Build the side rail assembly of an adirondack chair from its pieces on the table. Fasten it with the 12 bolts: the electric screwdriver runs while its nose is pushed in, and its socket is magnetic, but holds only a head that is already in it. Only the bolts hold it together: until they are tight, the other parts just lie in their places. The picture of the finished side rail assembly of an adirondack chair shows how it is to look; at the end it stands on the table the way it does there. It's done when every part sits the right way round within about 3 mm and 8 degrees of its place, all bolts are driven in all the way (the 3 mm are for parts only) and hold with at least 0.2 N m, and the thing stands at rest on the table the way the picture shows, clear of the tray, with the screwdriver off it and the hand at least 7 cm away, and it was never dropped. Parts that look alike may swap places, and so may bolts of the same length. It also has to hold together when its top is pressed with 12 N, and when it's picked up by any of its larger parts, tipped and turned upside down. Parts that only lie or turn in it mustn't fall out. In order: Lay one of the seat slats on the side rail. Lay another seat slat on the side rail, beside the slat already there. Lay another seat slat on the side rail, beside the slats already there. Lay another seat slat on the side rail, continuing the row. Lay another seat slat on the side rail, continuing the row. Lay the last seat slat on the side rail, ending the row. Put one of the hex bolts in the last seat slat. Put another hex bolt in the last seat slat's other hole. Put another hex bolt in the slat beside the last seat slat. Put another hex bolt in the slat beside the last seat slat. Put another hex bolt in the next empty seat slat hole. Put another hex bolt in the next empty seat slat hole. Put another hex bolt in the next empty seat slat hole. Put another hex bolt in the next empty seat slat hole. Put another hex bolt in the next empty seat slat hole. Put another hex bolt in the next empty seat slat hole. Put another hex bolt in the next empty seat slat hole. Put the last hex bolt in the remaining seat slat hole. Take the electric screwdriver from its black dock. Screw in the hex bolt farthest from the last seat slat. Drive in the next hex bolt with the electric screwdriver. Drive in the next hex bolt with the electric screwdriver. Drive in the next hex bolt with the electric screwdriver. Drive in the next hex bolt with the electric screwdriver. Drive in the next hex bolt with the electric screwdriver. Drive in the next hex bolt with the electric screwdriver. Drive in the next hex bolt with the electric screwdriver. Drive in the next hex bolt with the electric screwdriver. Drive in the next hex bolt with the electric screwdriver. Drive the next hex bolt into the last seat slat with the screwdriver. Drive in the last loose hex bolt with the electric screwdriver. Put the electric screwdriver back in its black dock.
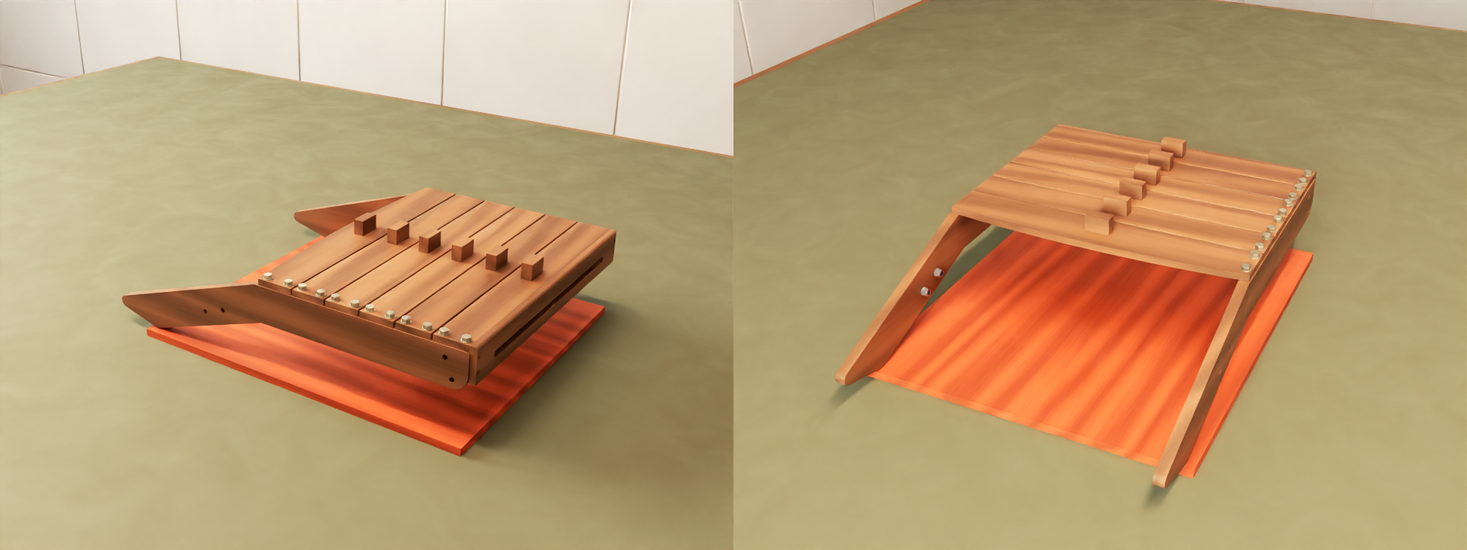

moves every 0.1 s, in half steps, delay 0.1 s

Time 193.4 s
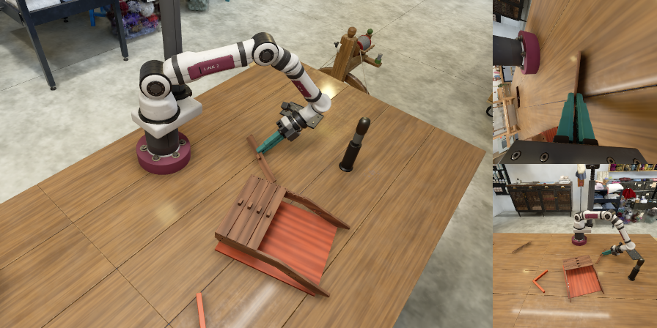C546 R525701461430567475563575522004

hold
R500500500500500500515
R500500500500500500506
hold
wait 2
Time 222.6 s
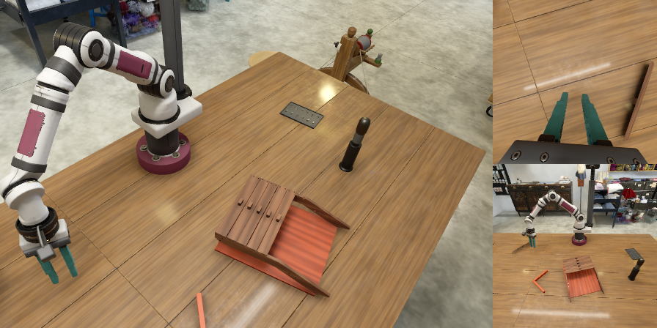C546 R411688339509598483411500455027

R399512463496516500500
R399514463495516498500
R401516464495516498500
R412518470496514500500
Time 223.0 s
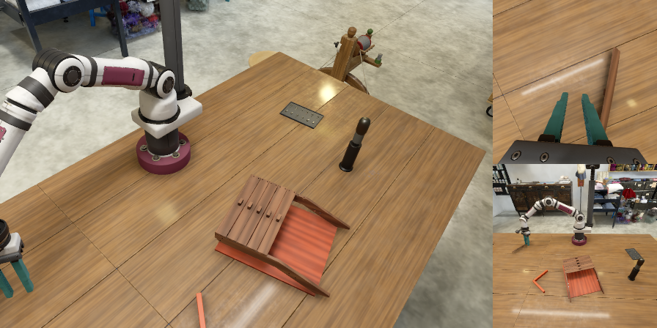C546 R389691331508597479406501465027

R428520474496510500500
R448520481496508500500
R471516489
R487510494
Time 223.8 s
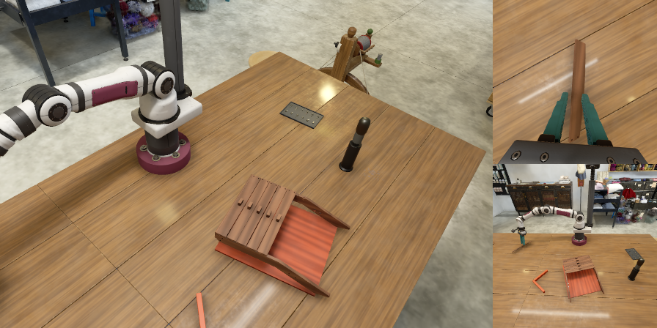C546 R372696325507597476404501474027

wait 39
R502502499
R501504497
R500510496500498500500
R501516493500496500500
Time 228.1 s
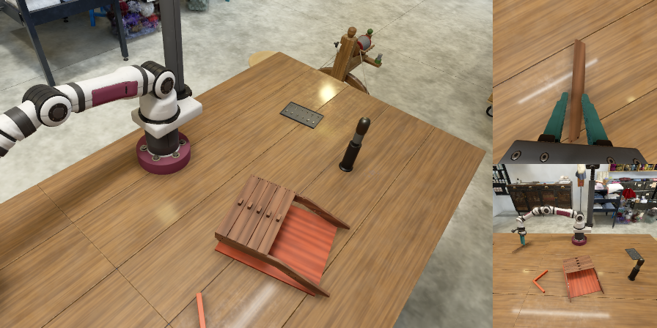C546 R372696325507597476404501474027

R501518490500496500500
R502518492
R501516493498498501500
R500514496
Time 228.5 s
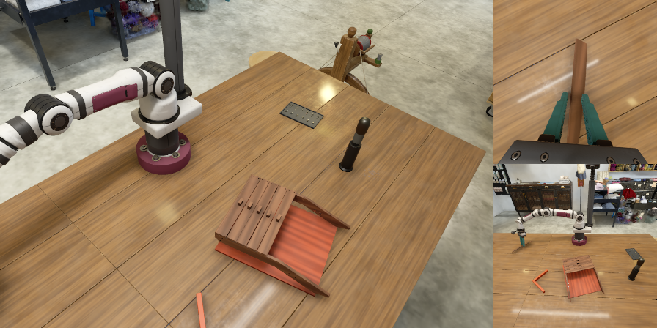C546 R373700323508597477404501471027

R498506497
R496500498
R494496497
R489494497
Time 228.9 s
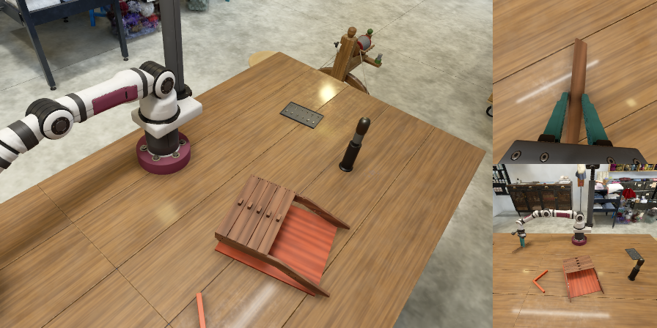C546 R372702322508597476404500471027

R486490496
R486490496
R486492496
R488494495
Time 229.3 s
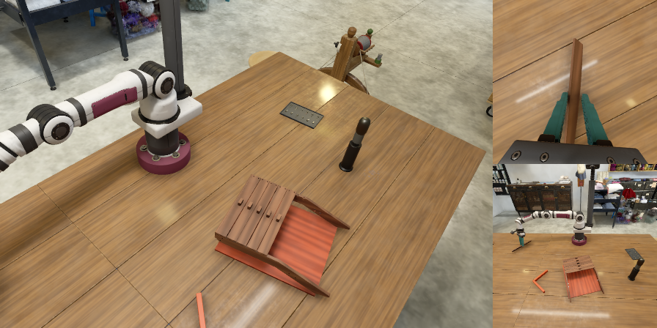C546 R370700322508597476404500471027

R492494498
hold
hold
R499500498500500500473
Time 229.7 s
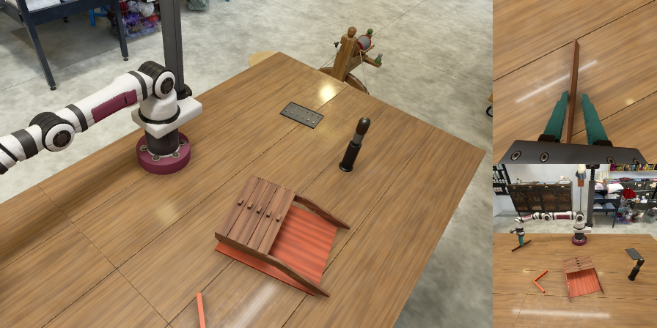C546 R368698321508597476404500471027

hold
hold
hold
hold
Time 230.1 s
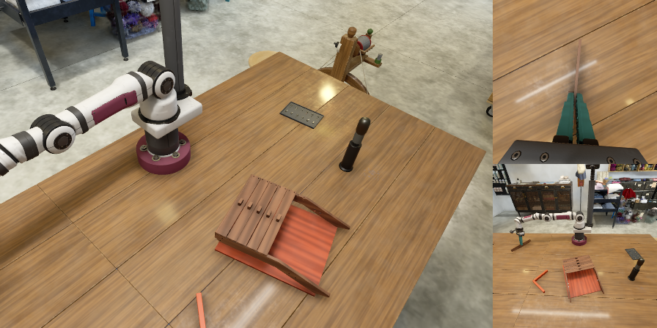C546 R368698321508597476404500471004

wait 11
R500498500
R500492500
R505484502501500497500
R512478505501500493500
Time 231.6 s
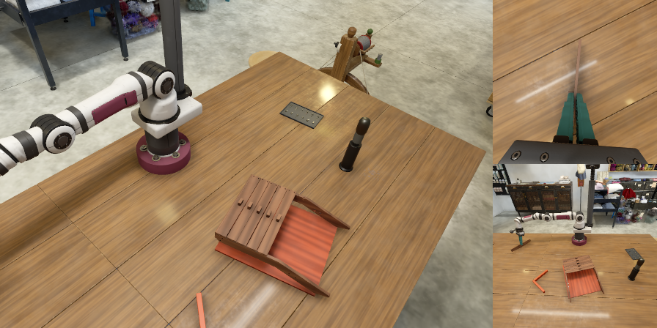C546 R368698321508597476404500471004

R528476509498502485500
R548478516498504476500
R567484524498508464500
R582490532498512455500
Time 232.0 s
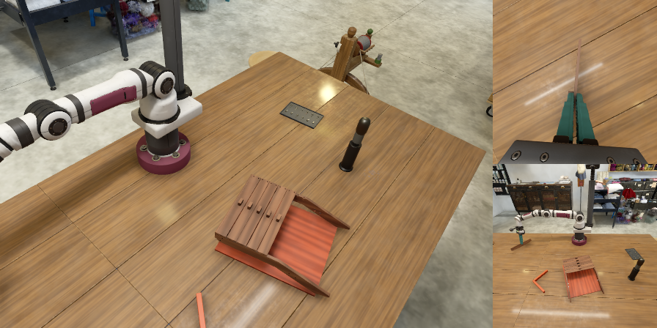C546 R374693323517595475404510472004

R592494537497516451500
R596496540499520450500
R597498542502526451500
R595500543504532454500
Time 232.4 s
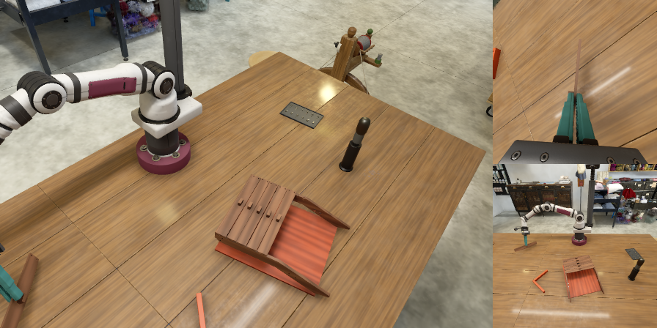C546 R393692330544584468410541483004

R592504544506536458500
R589506544508538461500
R577512539510536469500
R559518531511528475500
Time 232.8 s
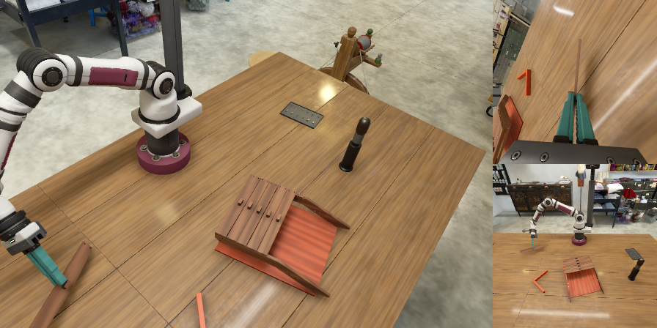C546 R412692339557569456426566508004

R540524521509518483500
R521526513504510491500
R508524507502506496500
R504518502502502499500
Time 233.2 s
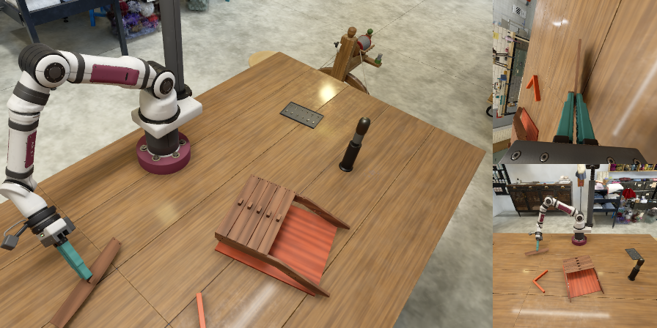C546 R422697344559565451437574523004

R501512502
R500506500
hold
R500502500
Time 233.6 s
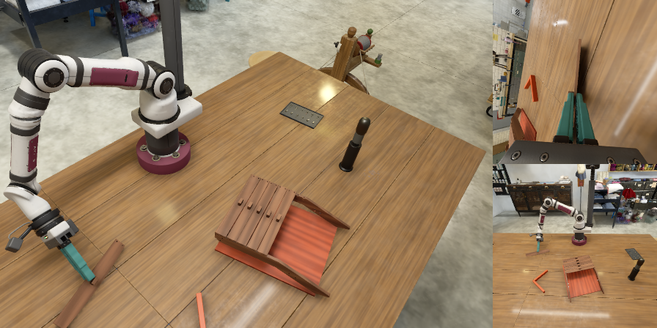C546 R422699344559565451438574524004

hold
hold
hold
R500500500500500500515
R500500500500500500506
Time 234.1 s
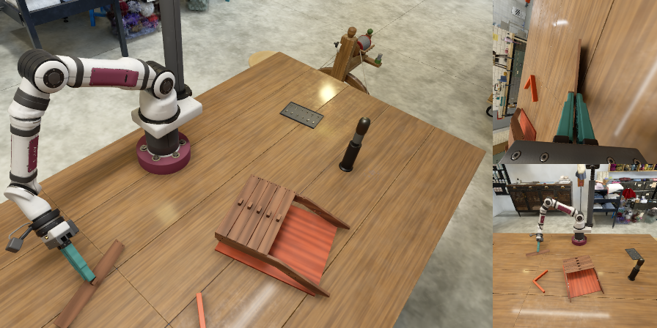C546 R422700344559565451438574524004

hold
hold
hold
hold
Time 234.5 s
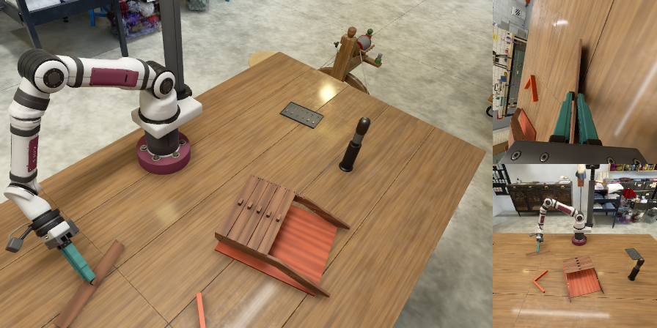C546 R422700344559565451438575524010

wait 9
R497500502
R492500502
R487498505
R482494508
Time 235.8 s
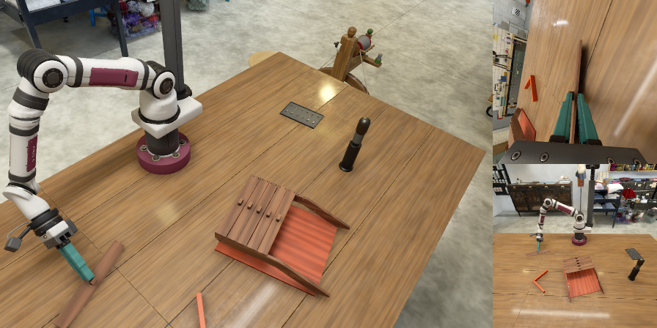C546 R421700345559565451438575524010

R477486508499498503500
R477480508498492505500
R484476504500482512500
R492478502497468520524
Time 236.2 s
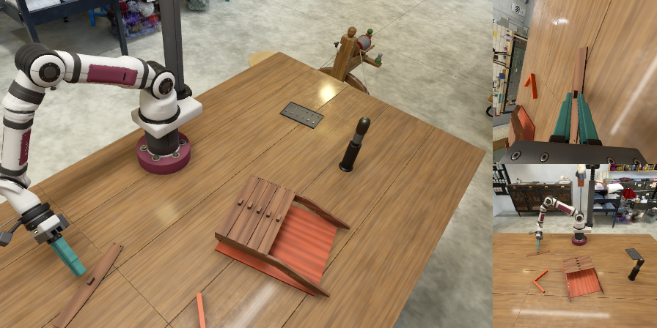C546 R416696347559566453434573520010

R502484499495452528500
R507492496495440535500
R509498495495436540500
R510500497496434541500
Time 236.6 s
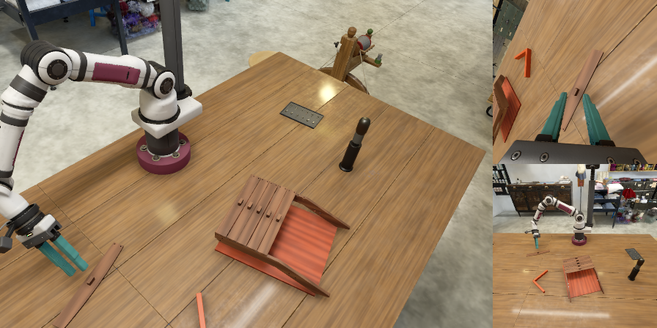C546 R417694346556578473418556490034

R511500496494432542500
R511500496494432542500
R511500496494432542500
R511500496494432542500
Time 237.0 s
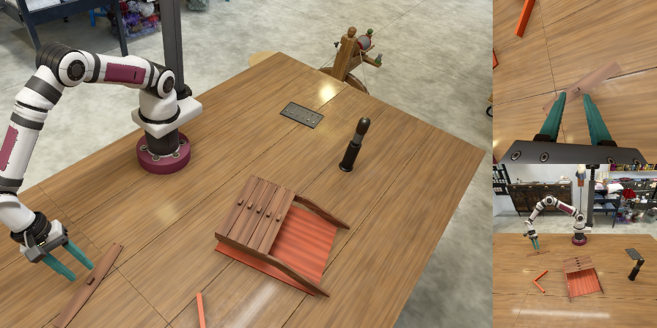C546 R419694346537593494421528445034

R511502496496434541500
R510506497497438539500
R507508496497450531500
R508510498497462523500
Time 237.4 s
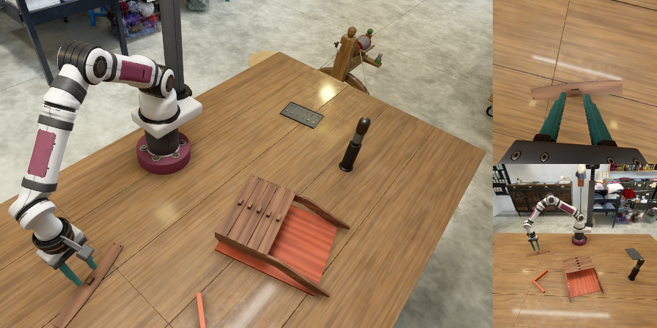C546 R421695345509600501451506413034

R506512499498478513500
R502510499499490507500
R500506500
hold
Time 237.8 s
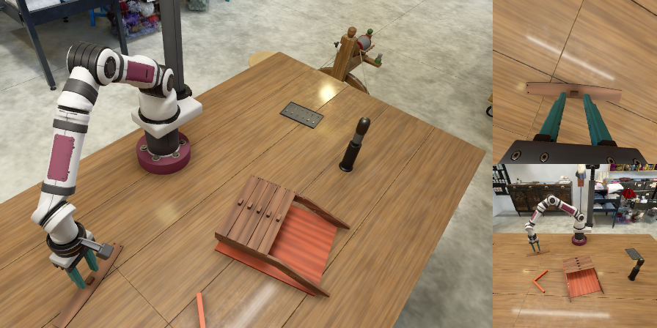C546 R422697345499600501465501406034

hold
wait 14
R498504501
R498510501
R501514502
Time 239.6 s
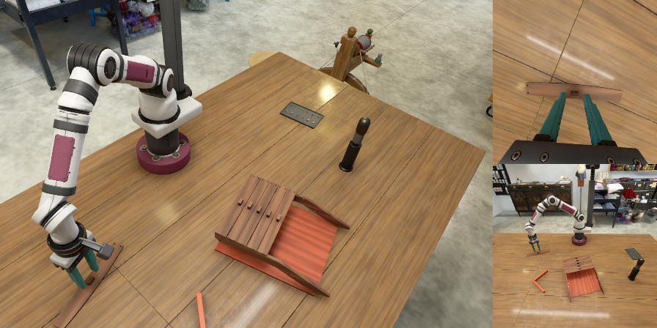C546 R422697345499600501464501407034

R501518502
R498520501
R498518501
R500512500
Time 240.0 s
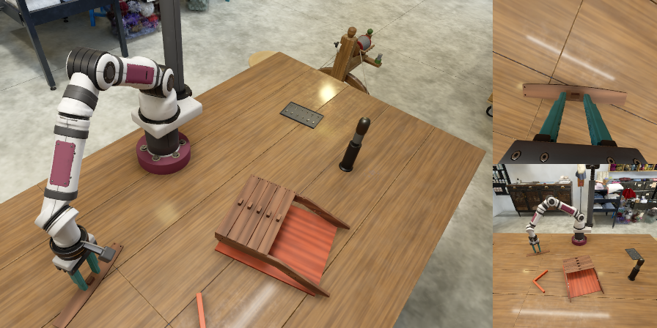C546 R422701345499600501464501407034

R500508500
hold
hold
R500500500500500500475
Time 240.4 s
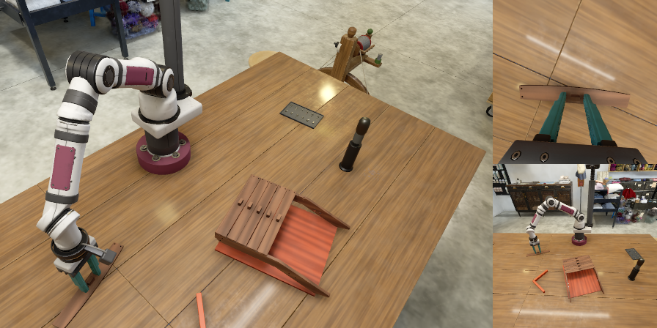C546 R422703345499600501464501407034

hold
hold
hold
hold
hold
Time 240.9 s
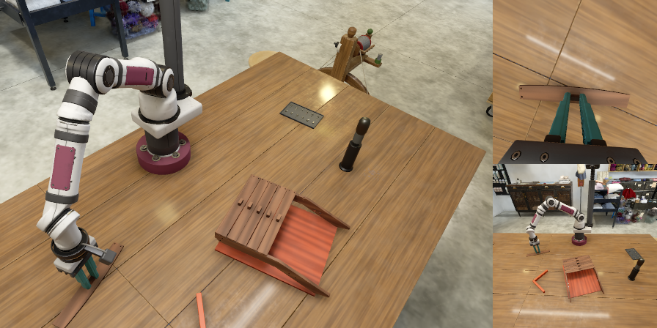C546 R422703345499600501464501407017

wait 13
R500494500
R500488500
R508478502
R519470505
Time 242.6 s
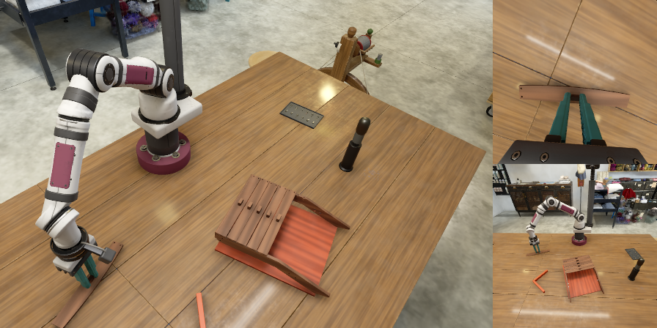C546 R422701345499600501464501407017

R541464511
R561460518
R578460525
R591462527502502499500
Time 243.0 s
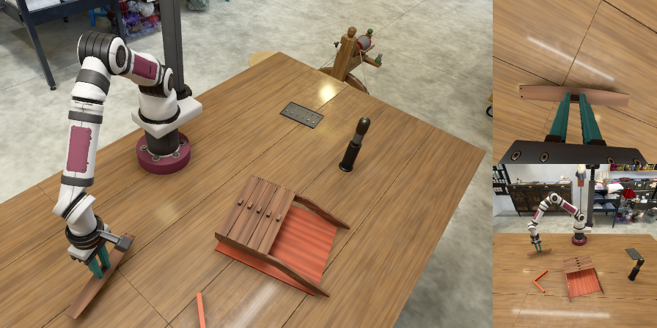C546 R432693348499600500464500407017

R599464529
R602466530501502497500
R602466530
R600466531502502496500
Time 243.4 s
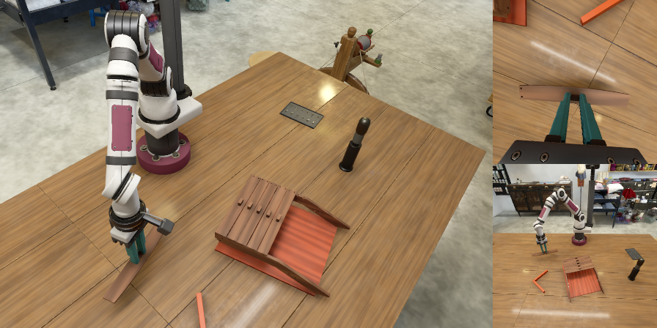C546 R453685354498600500463499407017

R600466531
R600464531501502497500
R602468530
R605472530502502499500
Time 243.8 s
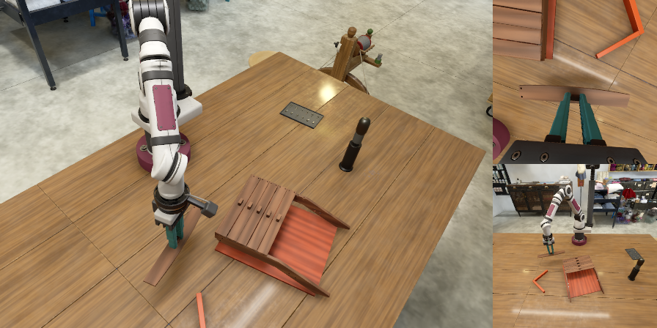C546 R474678361499600500462499408017

R605478530
R606484532502502496500
R608492533
R608496533501502497500
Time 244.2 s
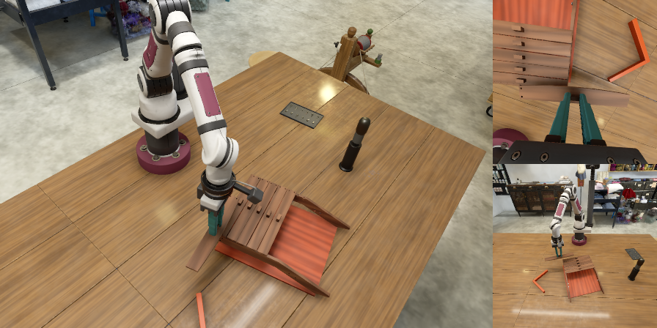C546 R497673367498600501461500408017

R608500533
R608504533501502497500
R607510531
R606514529501502497500
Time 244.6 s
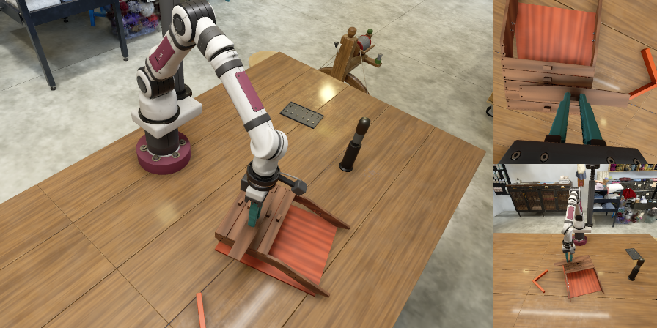C546 R520673374498600501459500409017

R595522526
R580530524
R556532519
R536530512
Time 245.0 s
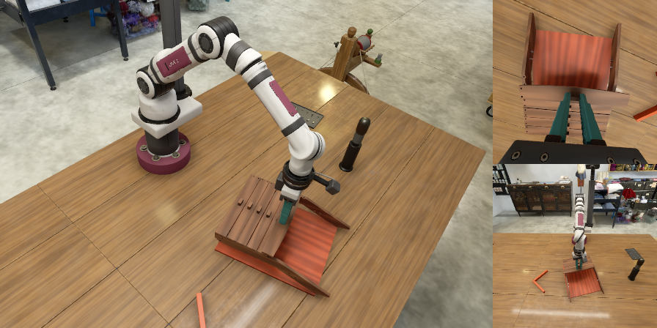C546 R537678379498600501459500409017

R519524505501502497500
R507516501
R502508499
hold
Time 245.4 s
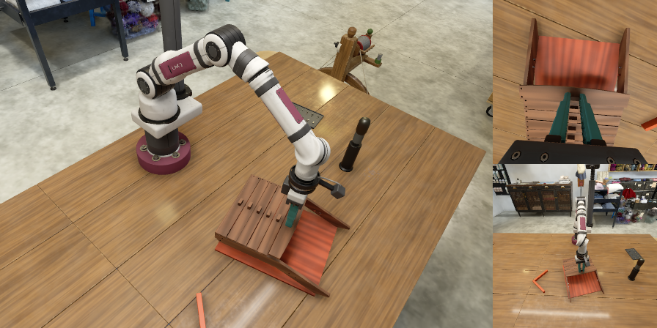C546 R542683381499600501458501409017

hold
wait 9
R499504498
R499506498
R500508500
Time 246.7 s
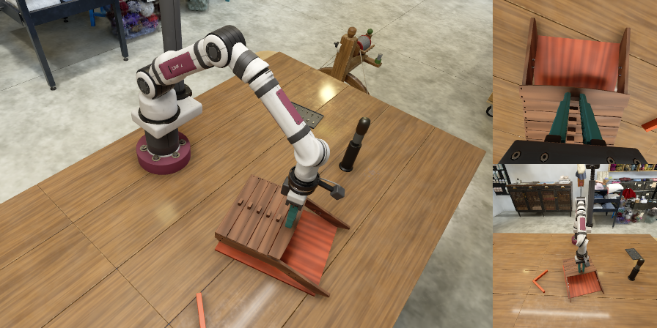C546 R542684380500600501458501409017

R500508500
R498506501
R498504501
R498502501
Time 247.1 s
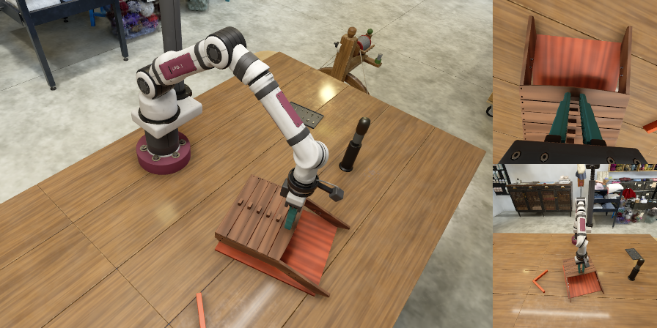C546 R542685380500600501458501409017

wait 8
R500502500500500500517
hold
hold
hold
